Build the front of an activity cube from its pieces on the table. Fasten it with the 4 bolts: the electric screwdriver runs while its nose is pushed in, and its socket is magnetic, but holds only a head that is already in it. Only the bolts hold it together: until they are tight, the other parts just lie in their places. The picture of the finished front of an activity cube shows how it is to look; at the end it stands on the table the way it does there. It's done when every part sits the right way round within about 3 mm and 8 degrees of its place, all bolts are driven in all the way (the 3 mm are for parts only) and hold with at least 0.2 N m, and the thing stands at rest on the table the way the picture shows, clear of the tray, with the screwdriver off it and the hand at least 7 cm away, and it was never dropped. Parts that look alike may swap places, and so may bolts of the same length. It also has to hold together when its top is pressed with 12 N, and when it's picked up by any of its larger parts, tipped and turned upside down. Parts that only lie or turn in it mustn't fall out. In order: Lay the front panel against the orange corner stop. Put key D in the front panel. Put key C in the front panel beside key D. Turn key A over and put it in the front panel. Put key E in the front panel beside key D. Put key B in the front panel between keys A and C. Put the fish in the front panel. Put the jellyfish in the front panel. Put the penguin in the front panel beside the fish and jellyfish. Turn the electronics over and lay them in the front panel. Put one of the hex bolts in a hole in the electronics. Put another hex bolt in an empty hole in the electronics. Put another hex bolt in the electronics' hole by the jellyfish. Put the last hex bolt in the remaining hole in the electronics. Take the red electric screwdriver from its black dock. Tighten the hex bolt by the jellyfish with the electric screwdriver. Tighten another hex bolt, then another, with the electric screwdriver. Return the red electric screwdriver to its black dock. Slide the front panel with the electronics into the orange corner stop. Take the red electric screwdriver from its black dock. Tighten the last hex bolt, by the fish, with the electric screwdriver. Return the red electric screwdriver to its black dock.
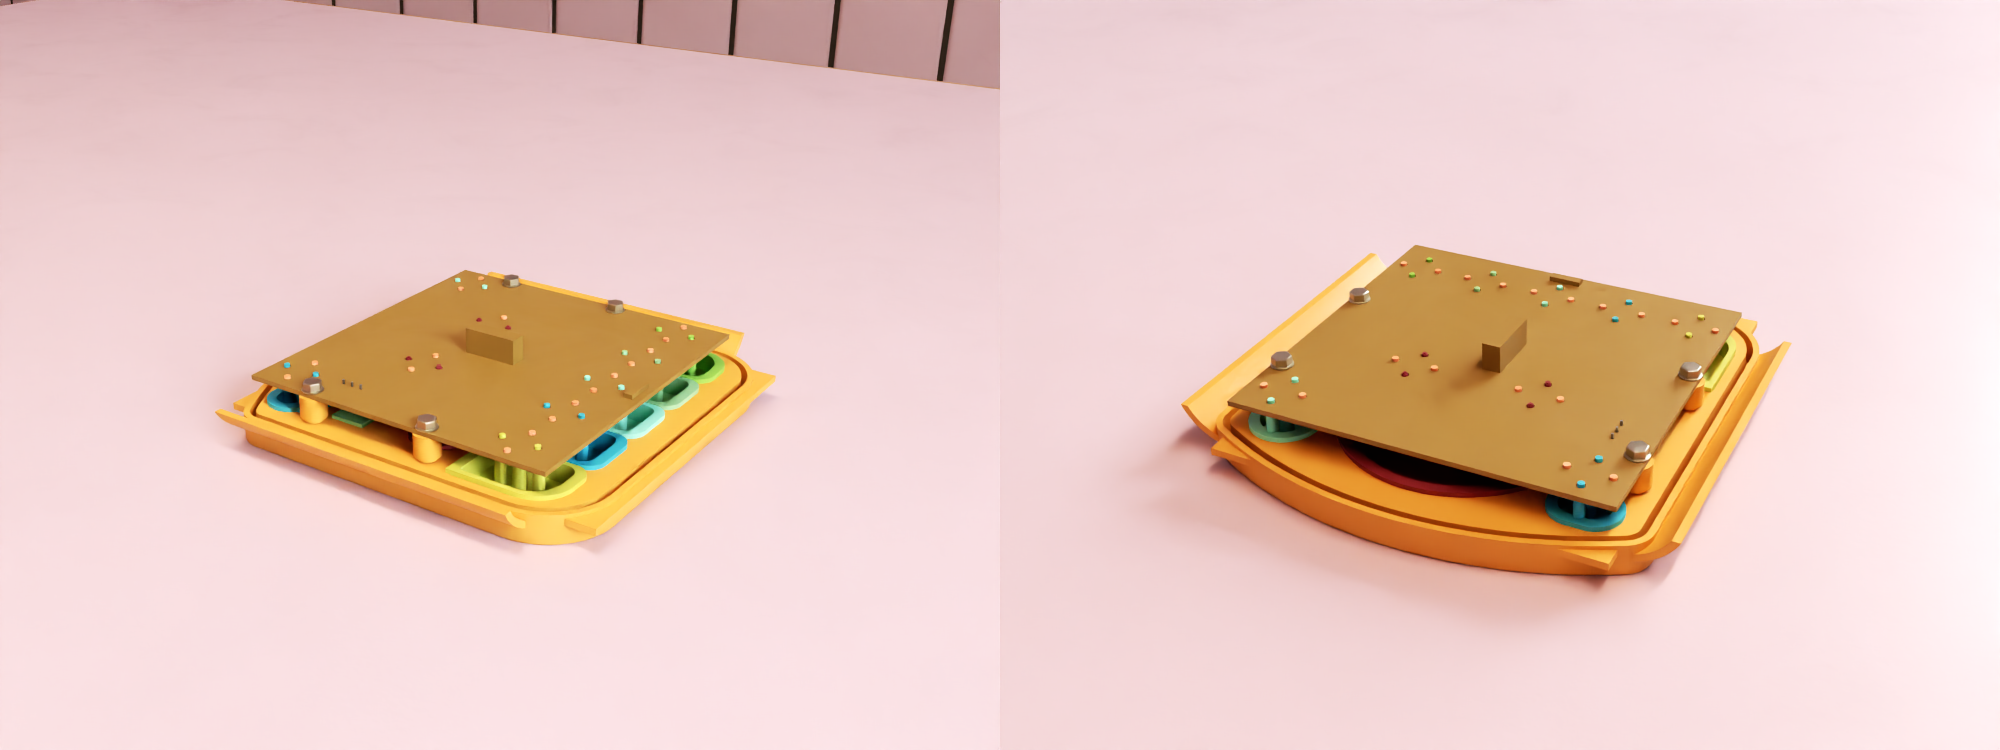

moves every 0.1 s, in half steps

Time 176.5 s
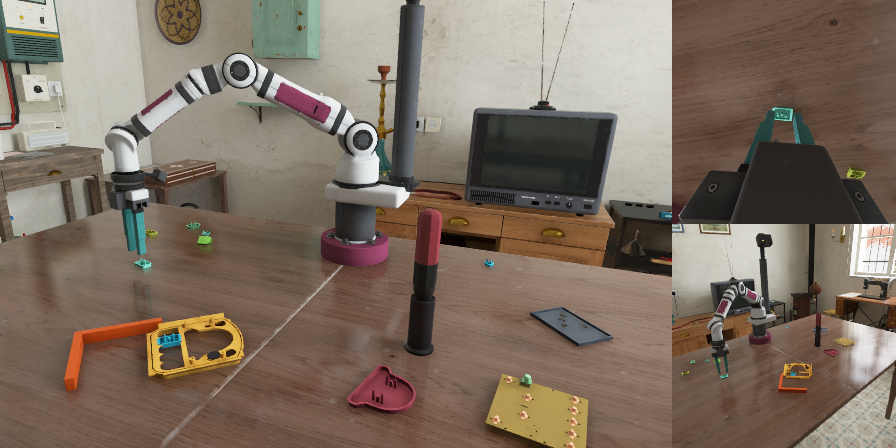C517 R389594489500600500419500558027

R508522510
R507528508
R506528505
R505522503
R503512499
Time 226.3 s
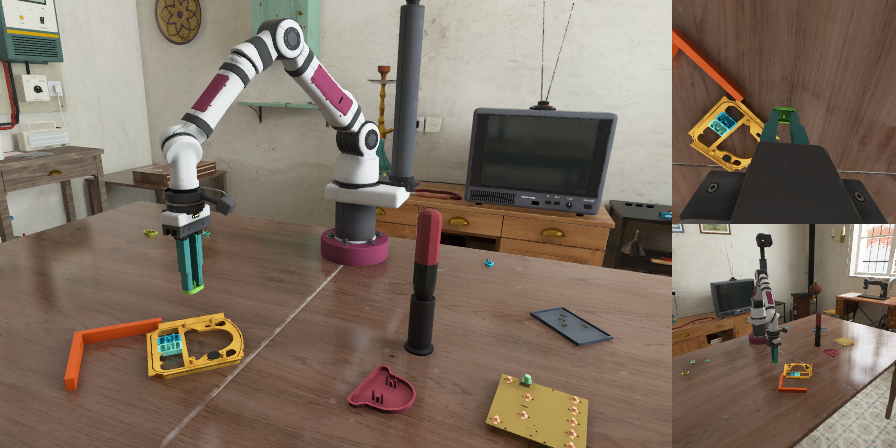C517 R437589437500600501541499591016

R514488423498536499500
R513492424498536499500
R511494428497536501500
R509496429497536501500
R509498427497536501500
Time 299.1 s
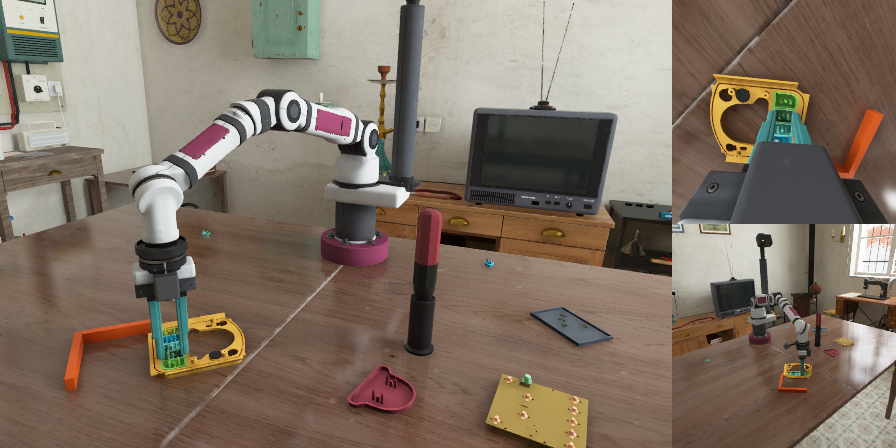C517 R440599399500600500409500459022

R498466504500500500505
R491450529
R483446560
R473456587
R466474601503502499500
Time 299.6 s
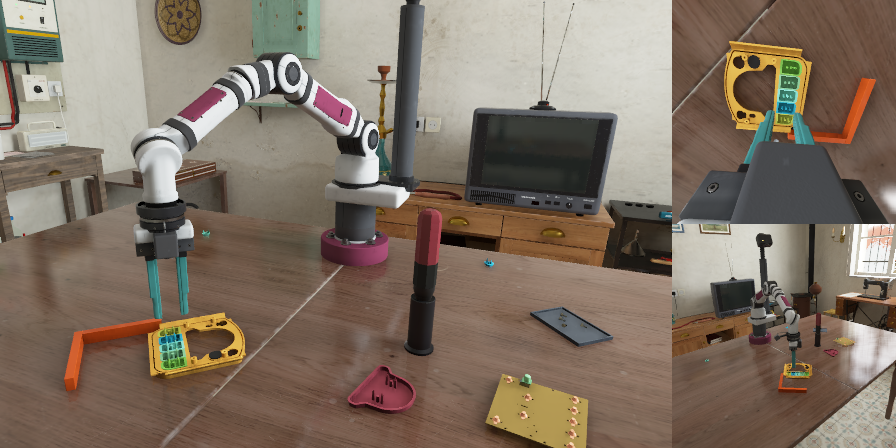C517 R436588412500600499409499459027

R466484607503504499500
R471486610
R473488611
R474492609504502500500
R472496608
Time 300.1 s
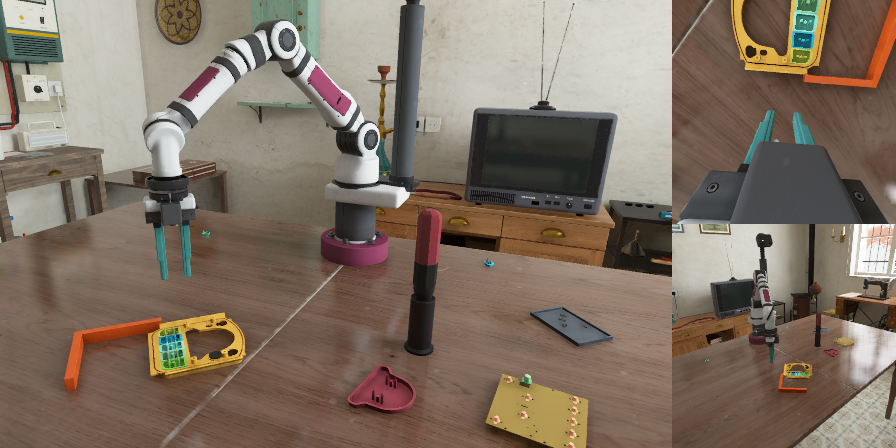C517 R429585438500600499408500461027

R473498606503504499500
R475500607
R475500612
R476496613504502502500
R477492615
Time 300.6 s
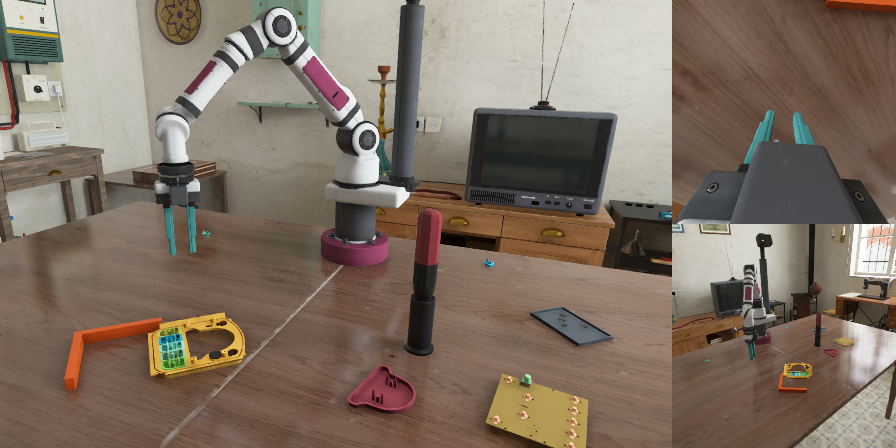C517 R423584469500600499407499463027

R476492614504502500500
R472494613503504499500
R476496610
R481500612
R481502612504502500500
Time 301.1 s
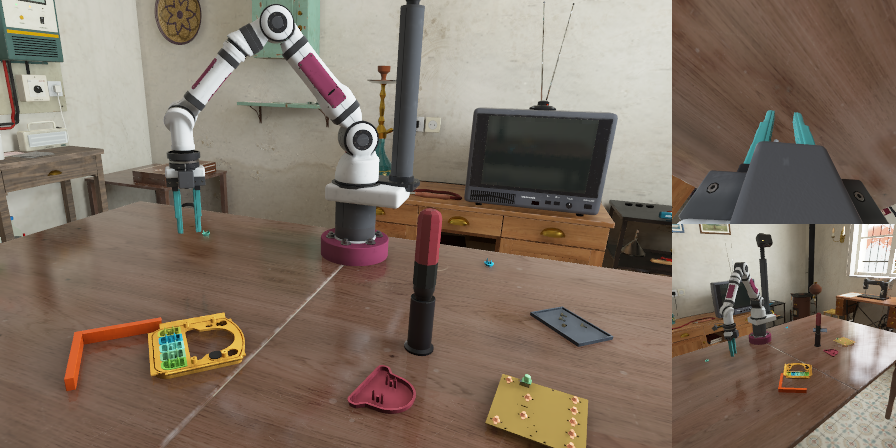C517 R418583498500600498406500465027

R480504614
R482504615
R484504616504502502500
R486508615504504502500
R488512616
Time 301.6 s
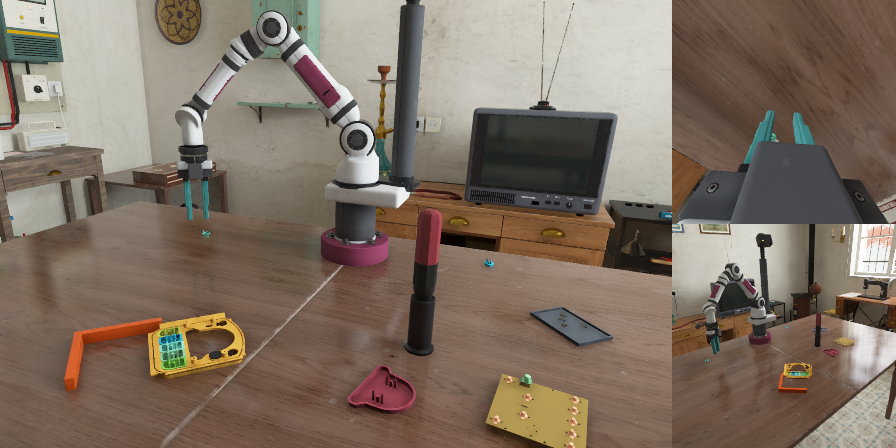C517 R414584527500600499406500467027

R491522606503502499500
R493532591
R495538559
R498538528504502502500
R500526509
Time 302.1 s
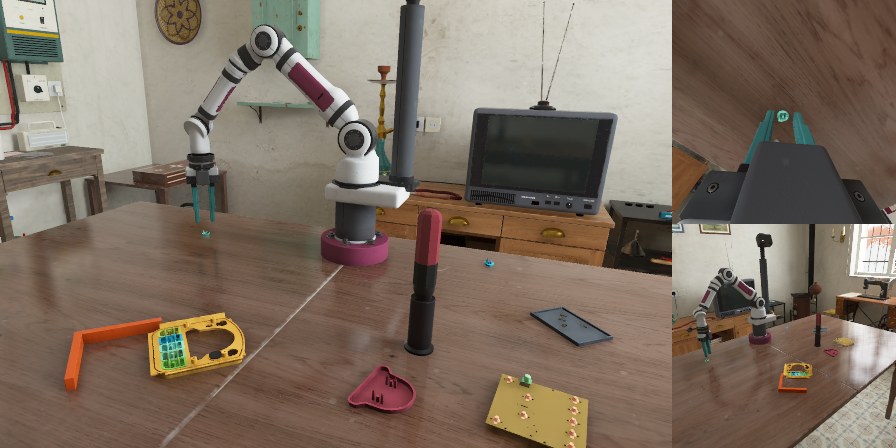C517 R413592543500600499405500469027

hold
R500502500
hold
hold
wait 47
R499502502
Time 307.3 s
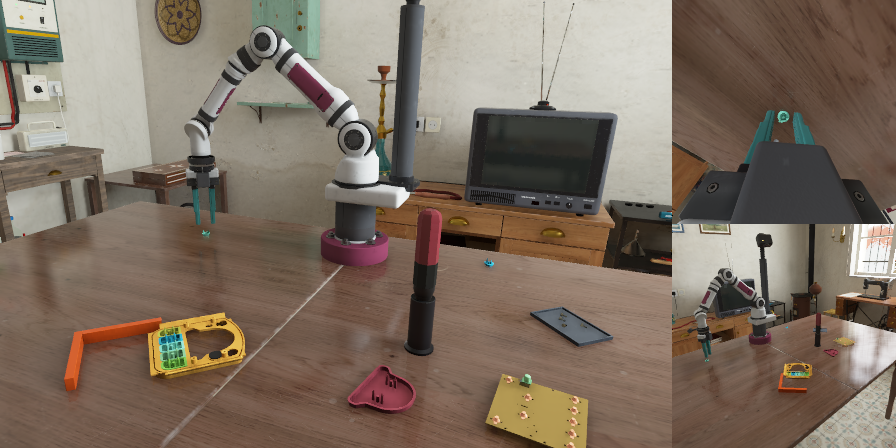C517 R413593543500600500405500469027

R498508504
R497514507
R496520514500498500500
R495524515
R496522509
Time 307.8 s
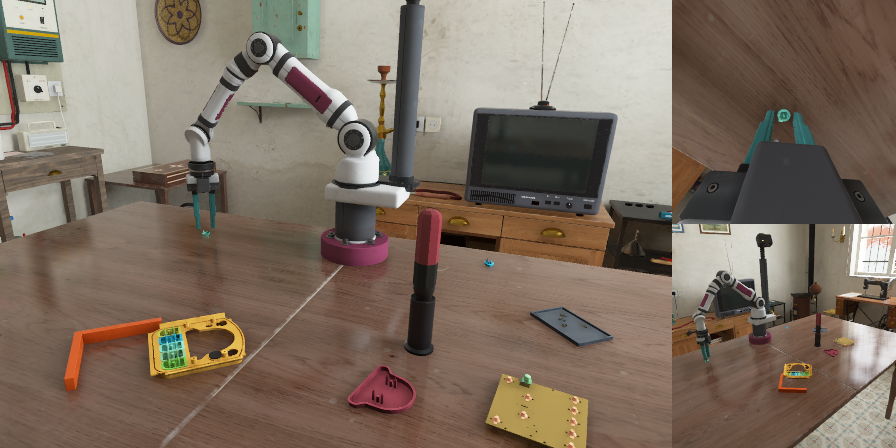C517 R413597545500600500405500468027

R499520502
R501516498
R501512498
hold
hold
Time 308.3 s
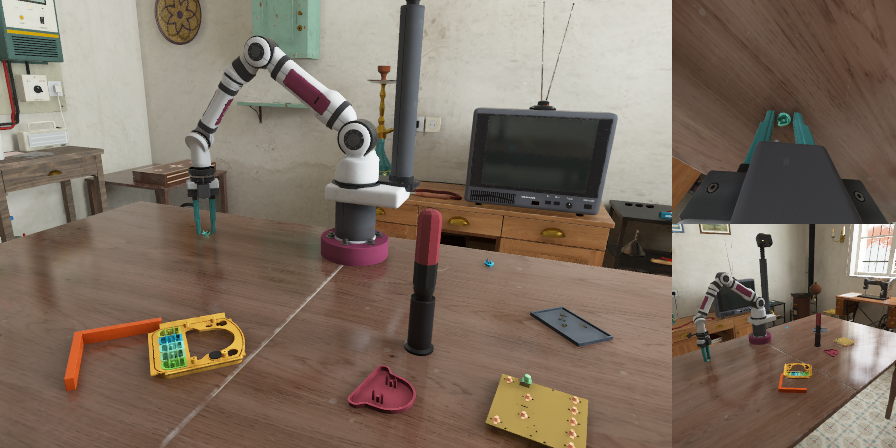C517 R412601545500600500405500468027

R500500500500500500486
hold
hold
hold
hold
R500500500500500500495
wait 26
R500488500500502500500
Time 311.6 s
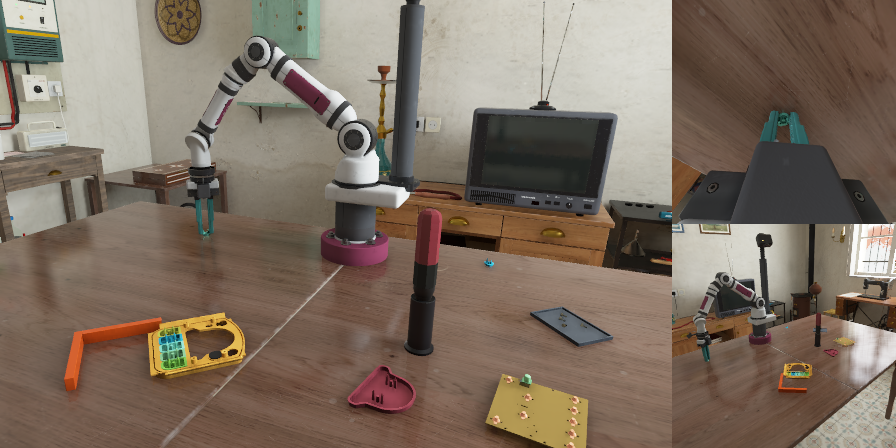C517 R412600545500600500405500468016

R500468500500504500500
R504454482500516500500
R510450454498536499500
R516456428498548499500
R519468412498552499500
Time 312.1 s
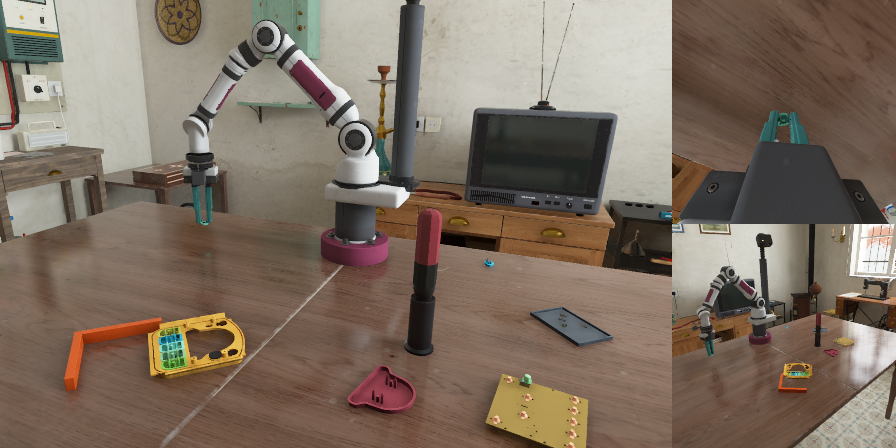C517 R415589535500600501400500494016

R522480404498552499500
R527488404496552498500
R527492404496552498500
R523494403496552498500
R524496405496552498500
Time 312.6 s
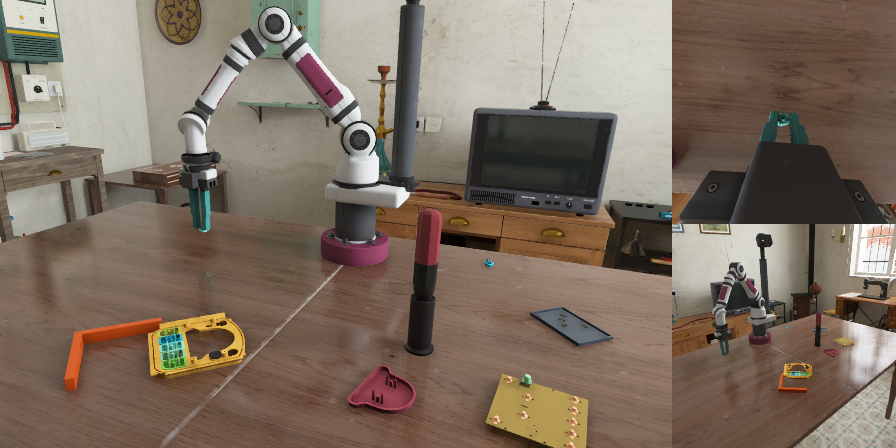C517 R420586510500600501409500540016

R527496409496552498500
R528498411496552498500
R526502411498552499500
R527502413497554501500
R528500416496554500500
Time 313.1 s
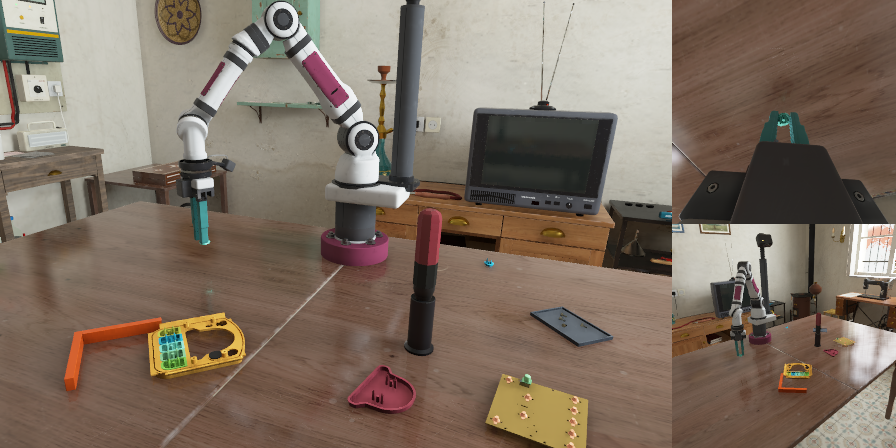C517 R427586488499600501437499578016

R528500416496554498500
R529500414496554498500
R531498413496554498500
R535496410496556498500
R535494410496556498500
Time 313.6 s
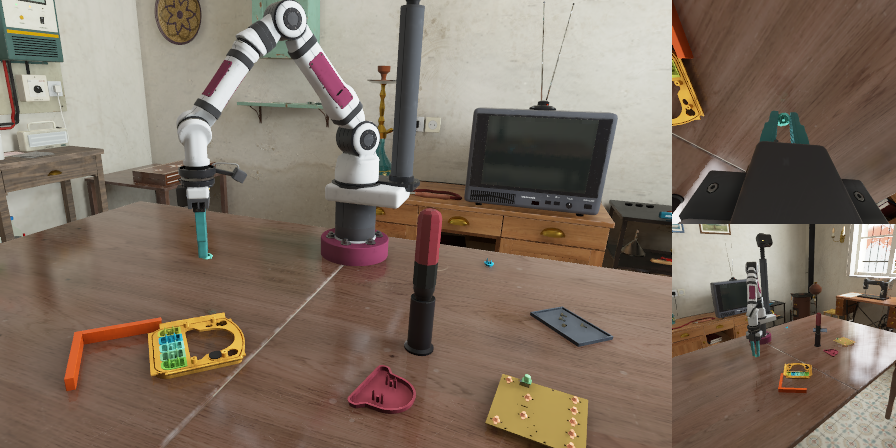C517 R434585465500600501482499598016

R535494410498556499500
R534494412498556499500
R535496410496558498500
R538498408496558498500
R544502406496558500500
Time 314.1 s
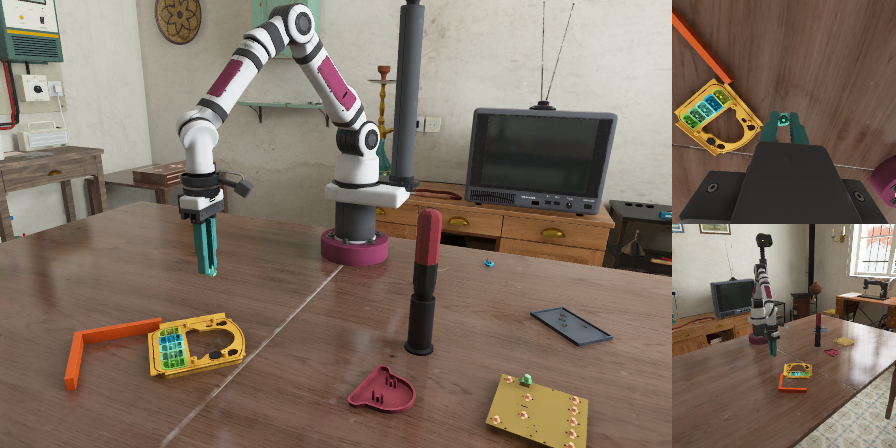C517 R443584442500600501533499594016

R548504401496558500500
R551504396496560498500
R553506395496558498500
R555510395496558498500
R553522401496556498500
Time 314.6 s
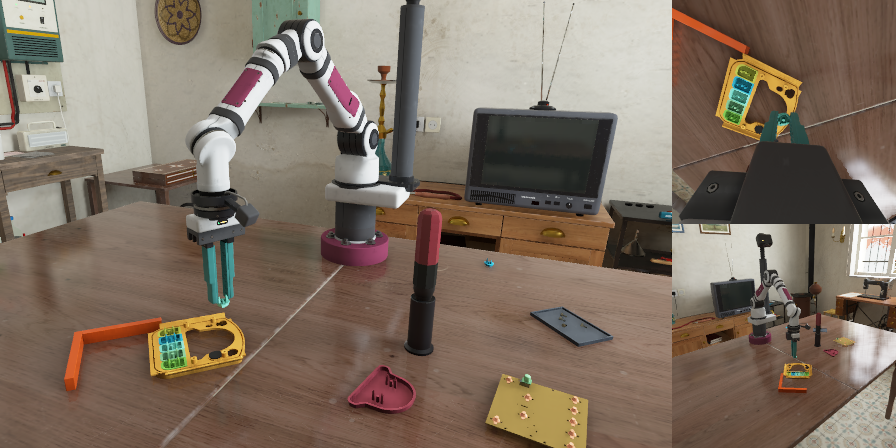C517 R456586416500600501576499565016

R548534410496554498500
R533540434496544500500
R515542463497530501500
R504532486498516499500
R500516496
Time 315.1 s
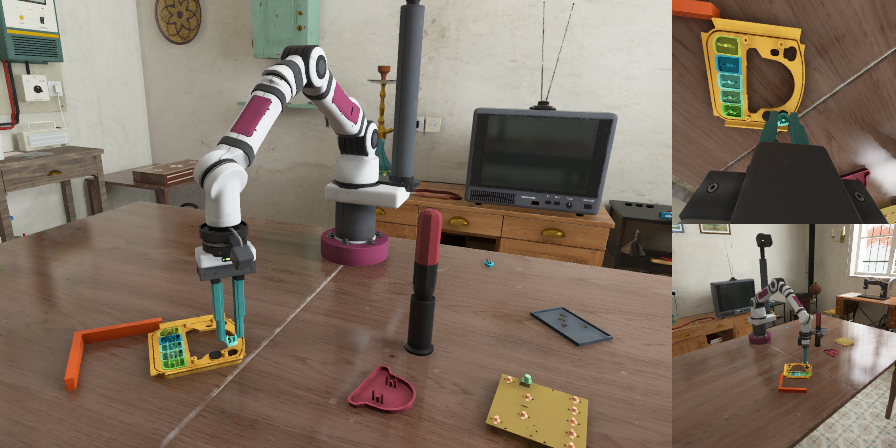C517 R461595405500600501591500541016

hold
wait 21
R501502498
R501504498
R503504499
R504504500
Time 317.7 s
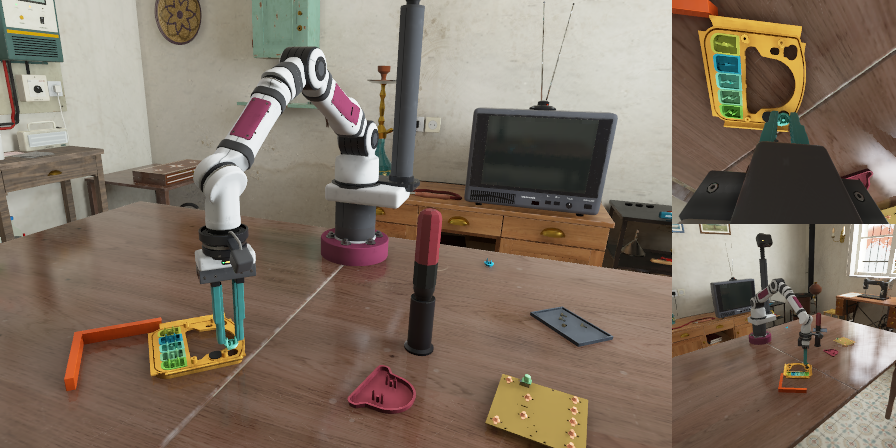C517 R461596404500600500591500541016

R504508502
R500510500
R498510499
R499508497
R499506497
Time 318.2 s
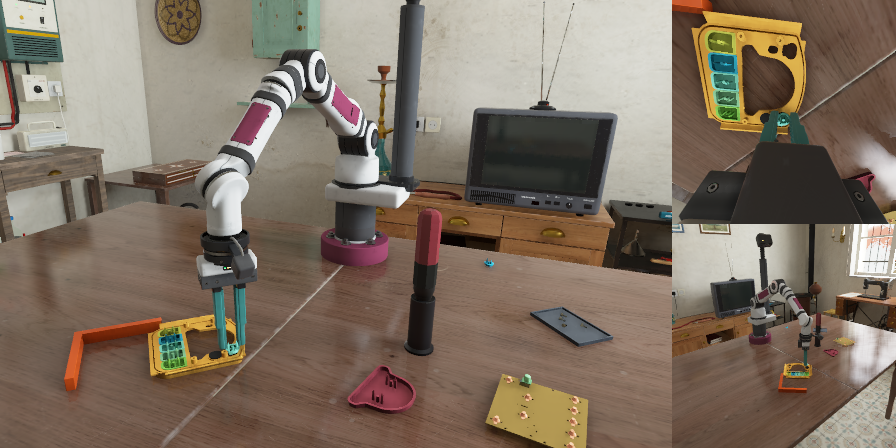C517 R462598404500600501591499541016

R498506499
R497506501
R500508500
hold
R500502500500500500514
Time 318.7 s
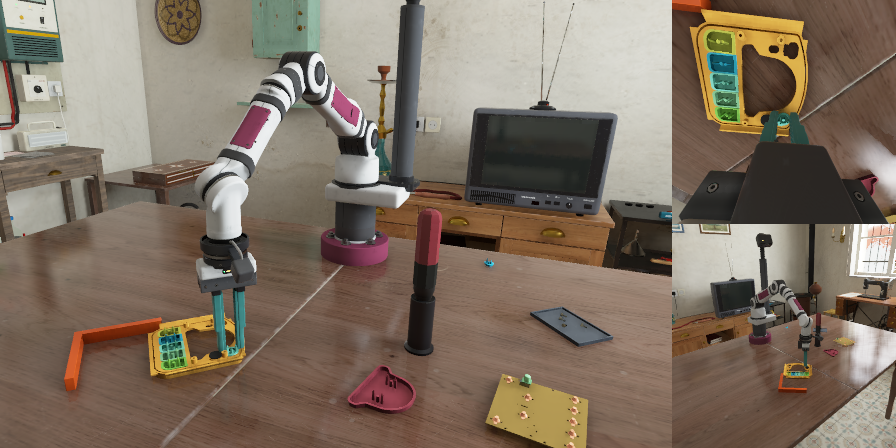C517 R461599404500600501591500541016

R500502500500500500506
hold
hold
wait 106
R502500501
R502484501500498500500
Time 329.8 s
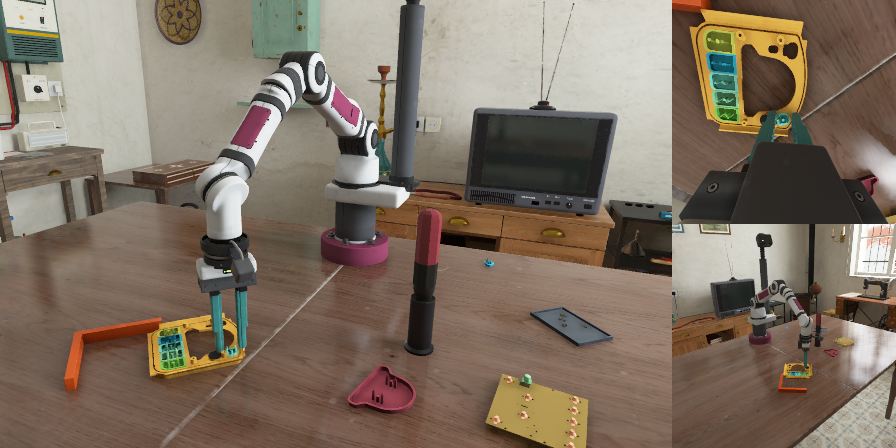C517 R461599404500600500591500541022

R507468503499492502505
R526466514503470508500
R547474526507448514500
R565480535508434515500
R579484543510430511500
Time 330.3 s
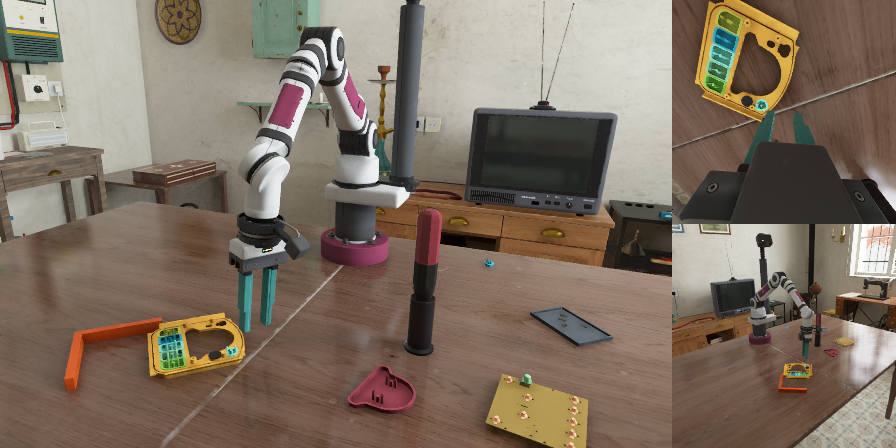C517 R472592410490599502569506572028

R589490550511430510500
R596498554510432511500
R597504556512432512500
R594506559513432515500
R593504561513436515500
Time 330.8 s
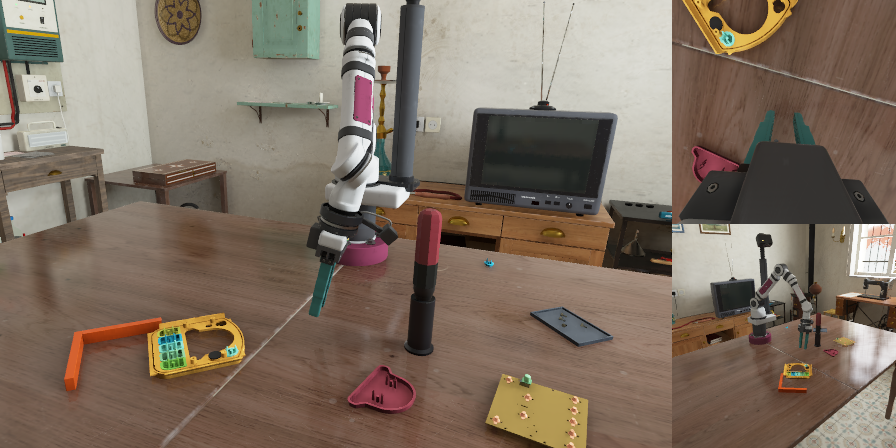C517 R496591423476597501513502599028

R596500560516438514500
R595500557519442511500
R593502556520444509500
R593504556522446506500
R595504557523448502500
